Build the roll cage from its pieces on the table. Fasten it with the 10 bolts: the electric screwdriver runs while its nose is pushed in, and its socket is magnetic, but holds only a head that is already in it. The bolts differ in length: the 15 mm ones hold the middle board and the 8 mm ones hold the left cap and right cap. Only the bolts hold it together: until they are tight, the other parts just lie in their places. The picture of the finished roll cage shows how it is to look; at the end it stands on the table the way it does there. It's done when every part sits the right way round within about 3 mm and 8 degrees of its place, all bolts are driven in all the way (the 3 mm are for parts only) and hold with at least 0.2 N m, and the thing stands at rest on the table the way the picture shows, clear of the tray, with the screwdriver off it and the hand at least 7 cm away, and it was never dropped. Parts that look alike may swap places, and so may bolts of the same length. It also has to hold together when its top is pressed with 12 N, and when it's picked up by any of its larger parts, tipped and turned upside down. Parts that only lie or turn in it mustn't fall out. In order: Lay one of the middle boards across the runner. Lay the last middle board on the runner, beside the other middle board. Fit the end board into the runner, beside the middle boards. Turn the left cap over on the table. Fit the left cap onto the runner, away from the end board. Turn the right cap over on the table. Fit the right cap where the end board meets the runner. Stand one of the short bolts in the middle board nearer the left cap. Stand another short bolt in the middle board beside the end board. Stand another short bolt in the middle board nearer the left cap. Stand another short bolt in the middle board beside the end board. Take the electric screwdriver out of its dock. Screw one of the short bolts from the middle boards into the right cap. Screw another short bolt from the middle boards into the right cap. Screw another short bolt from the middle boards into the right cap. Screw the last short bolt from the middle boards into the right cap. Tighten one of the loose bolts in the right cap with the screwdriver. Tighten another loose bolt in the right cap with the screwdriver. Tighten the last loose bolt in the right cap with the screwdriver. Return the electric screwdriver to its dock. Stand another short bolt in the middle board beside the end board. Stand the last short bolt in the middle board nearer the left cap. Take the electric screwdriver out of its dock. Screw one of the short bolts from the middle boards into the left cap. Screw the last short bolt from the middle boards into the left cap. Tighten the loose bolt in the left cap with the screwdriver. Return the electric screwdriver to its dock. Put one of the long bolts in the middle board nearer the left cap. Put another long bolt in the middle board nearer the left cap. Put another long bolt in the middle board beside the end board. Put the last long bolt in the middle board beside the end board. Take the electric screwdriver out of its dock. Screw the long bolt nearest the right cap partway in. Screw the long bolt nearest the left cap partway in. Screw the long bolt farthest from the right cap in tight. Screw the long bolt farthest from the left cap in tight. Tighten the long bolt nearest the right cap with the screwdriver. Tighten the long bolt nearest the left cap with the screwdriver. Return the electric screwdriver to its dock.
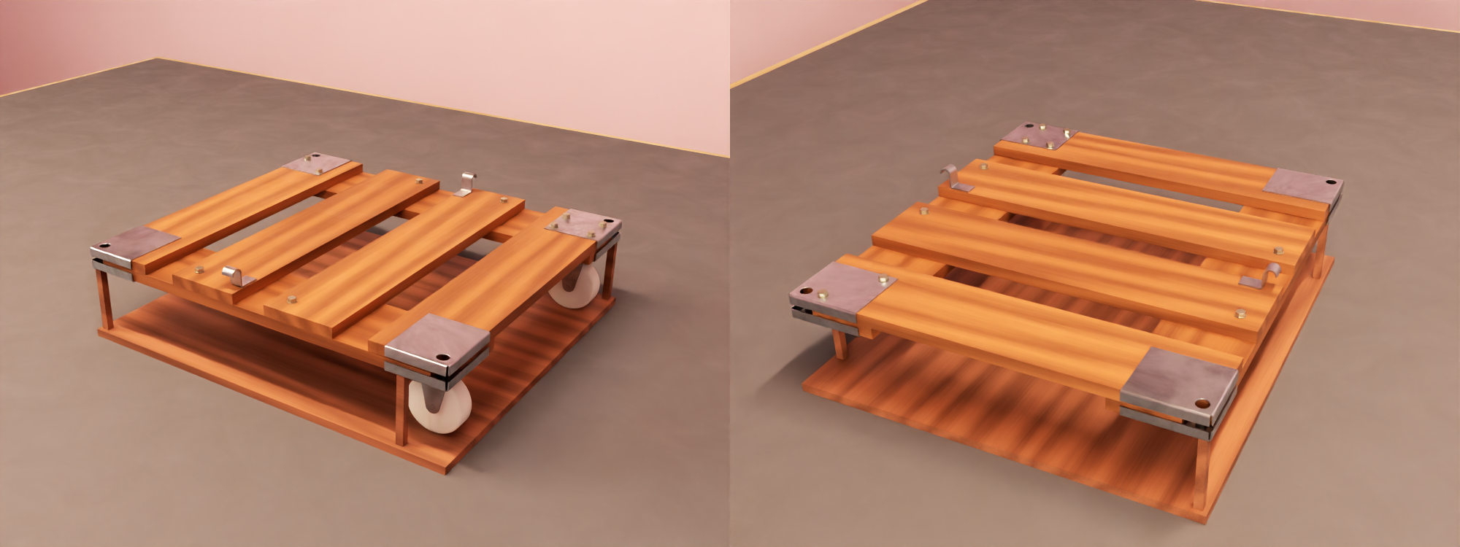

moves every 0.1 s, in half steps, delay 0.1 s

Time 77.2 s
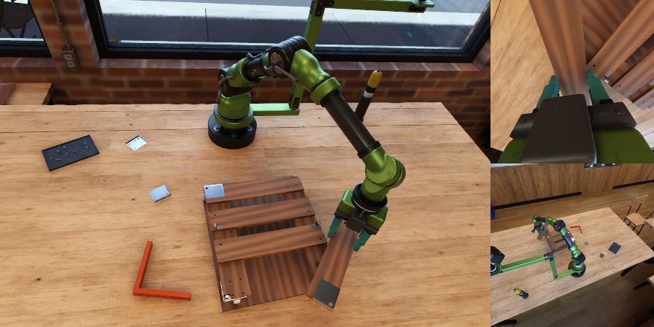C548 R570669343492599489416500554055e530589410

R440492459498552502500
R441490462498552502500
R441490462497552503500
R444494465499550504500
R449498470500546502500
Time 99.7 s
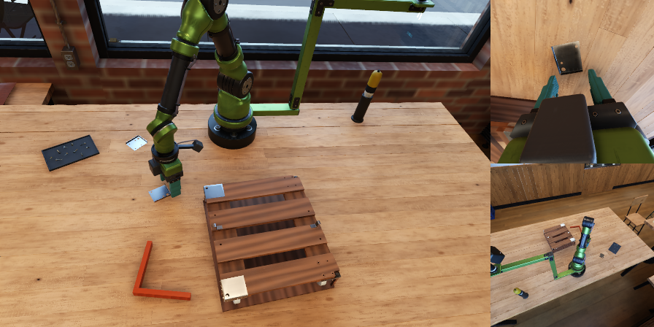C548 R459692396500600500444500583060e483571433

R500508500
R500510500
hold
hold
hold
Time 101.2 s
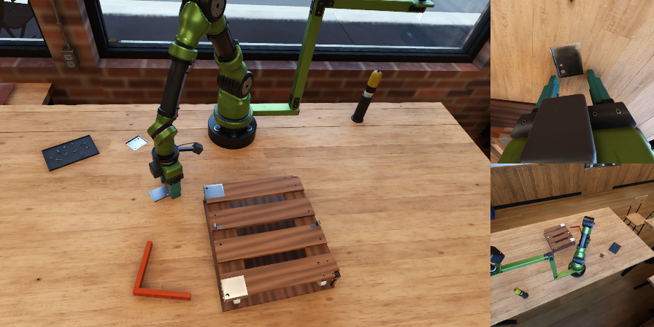C548 R459694396500600500443500582058e482571432

hold
hold
hold
R500500500500502500497
hold
R500500500500500500497
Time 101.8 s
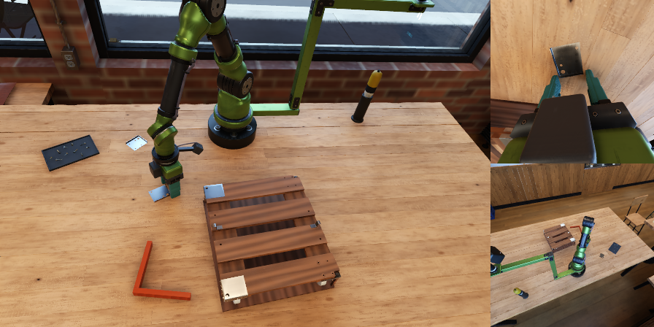C548 R459694396500600500444500583051e482571432

hold
R500500500500500500497
hold
R500500500500500500497
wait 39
R502488500
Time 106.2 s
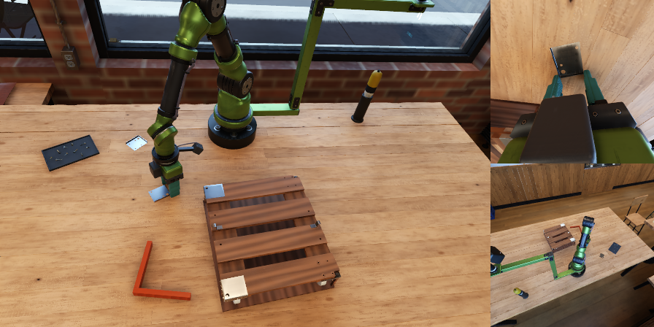C548 R459694396500600500444500583044e482571432

R502474500502498498500
R501460504506492493500
R498450508509486488500
R497454514515480481500
R496464518522474476500
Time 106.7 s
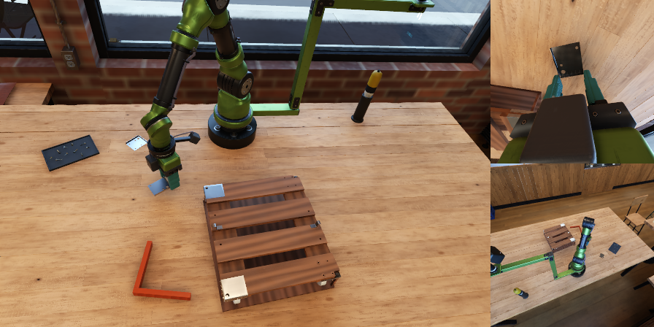C548 R459685397507600505438500578044e484569436

R495480521526470475500
R495492523529468474500
R492496525531468474500
R490496524532468477500
R490496524534468479500
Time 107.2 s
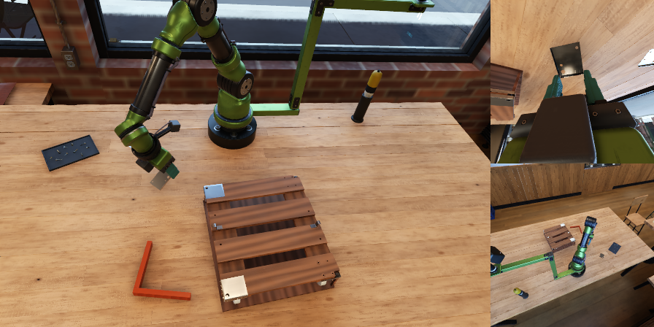C548 R457681403524591534418500557044e477574431

R490496526535468481500
R488494526535468483500
R488492526536468486500
R486492526538468488500
R486492524539468490500
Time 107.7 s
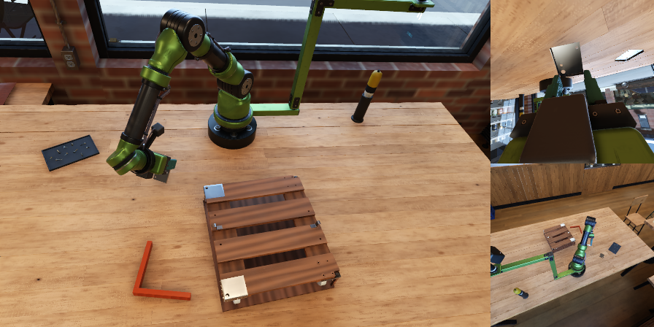C548 R454679410522570568405500530044e472583419

R484490523539468492500
R484490523538468494500
R483490523540468497500
R483490521539468499500
R481492518536468502500
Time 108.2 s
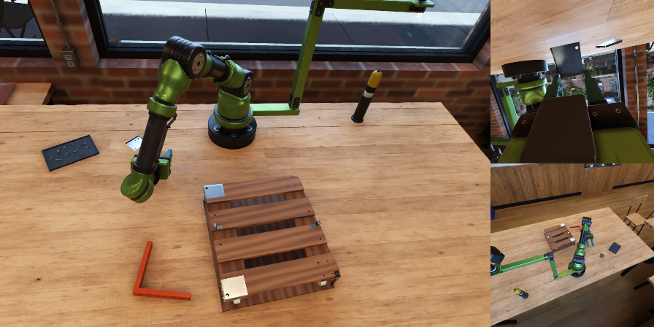C548 R450676416500539592400500500044e473592408

R484494515534472504500
R487500511528478504500e512530474
R492506508520484503500
R495508505512490503500
R497506503
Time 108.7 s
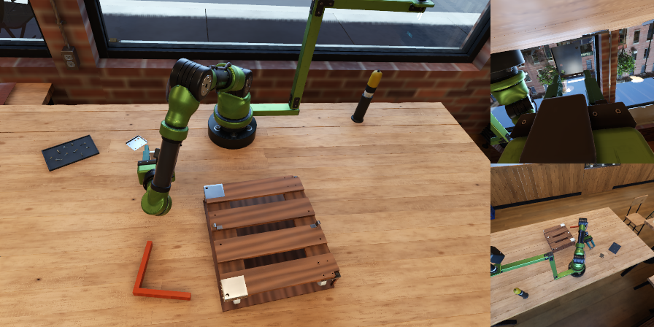C548 R446676420480515597402500479044e478600400

R498506500500498500500
R498508498
R498510498
R498510500
R498510500
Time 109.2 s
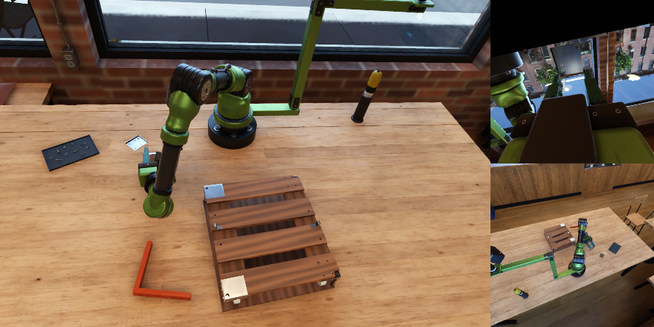C548 R446678420478514597402500478044e478603398

R500510500
R503508497
R504506491
R504504484498500500500
R504504482495500497500
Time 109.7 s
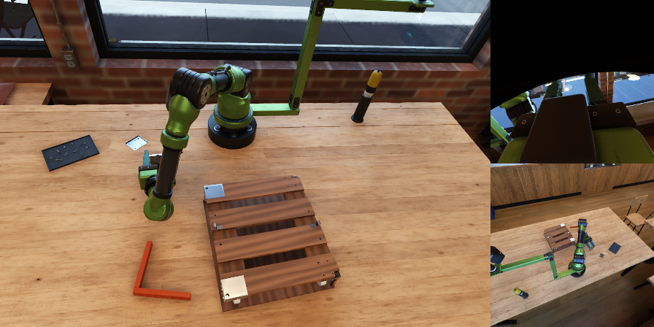C548 R446680418478514597402500478044e478604397

R505504479490500498500
R505504477486500497500
R506504475484500496500
R506504473482500498500
R506506473476500497500
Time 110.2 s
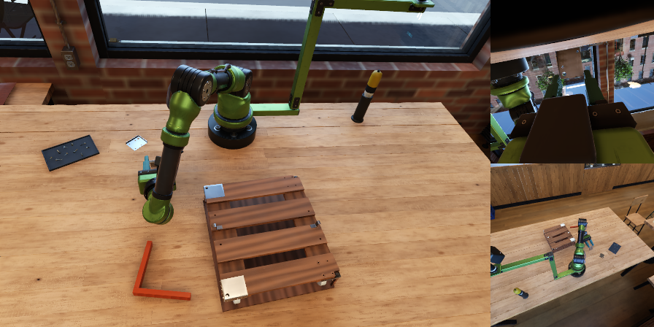C548 R447681412479524595402500478044e478603398

R503508476473500494500
R505510479471500493500
R505512479469500493500
R504512484467500492500
R503512486465500492500e480462543
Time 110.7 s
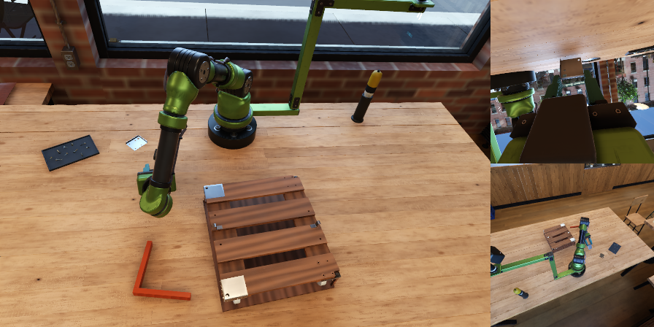C548 R449683406480549585403500478044e476596403

R503514488463500492500
R502514490463500492500
R502514492463500492500
R502516492463500492500
R501516494463500492500
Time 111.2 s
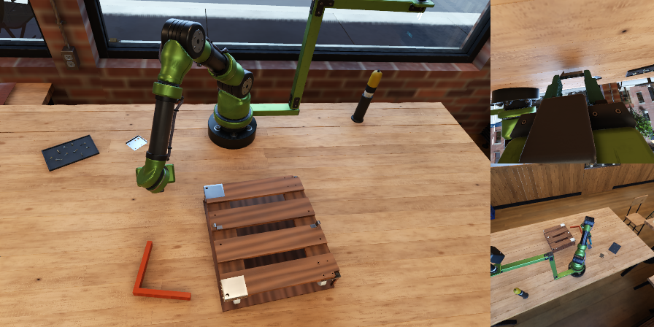C548 R449687404485576563403500477044e472586415

R501514494463500492500
R501514494463500492500
R501514496465500492500
R503514497465500490500e508476539
R503514497463500490500
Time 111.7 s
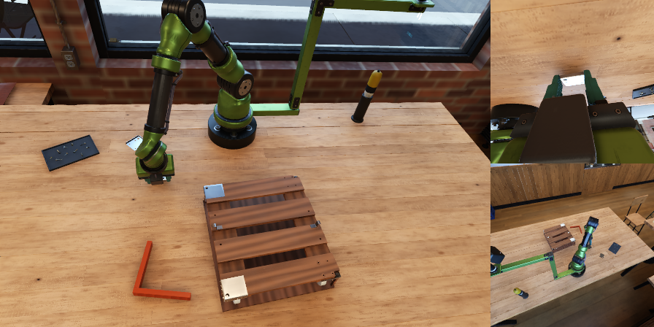C548 R450691402492594534403499478044e471578428

R503512497465500492500e511480533
R501510496467500492500
R501510496469500493500e505488524
R498508498474500496500
R498504498486500499500
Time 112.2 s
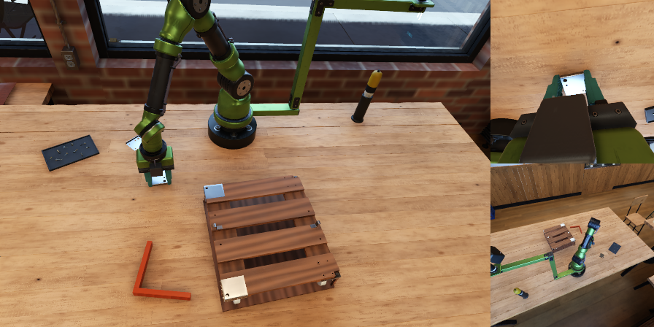C548 R450694401499600504402500478044e473573437

hold
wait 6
R500502500500498500516
hold
hold
hold
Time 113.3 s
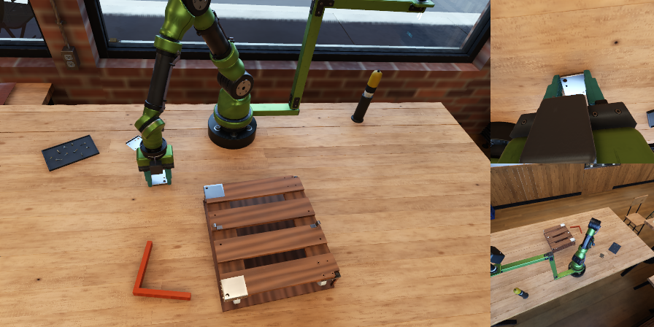C548 R450694401499600500403499478051e473572438

hold
hold
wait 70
R499500504
R499498512e508496500
R499498514500502500500
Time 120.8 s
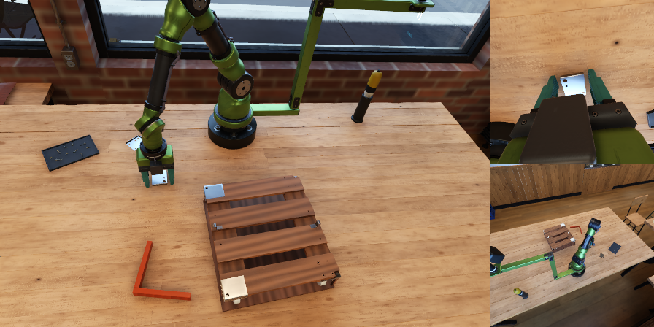C548 R450694401499600500403499477060e473572438

R497498512
R498498510e506498499
R498498510
R499498506
hold
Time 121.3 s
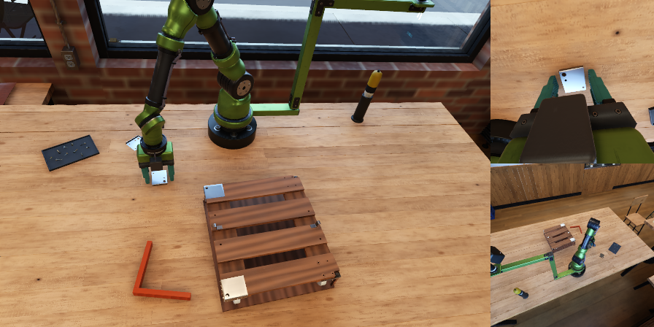C548 R450694404499600500402499478060e475571439

hold
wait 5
R500500502500500500474
hold
R500500500
hold
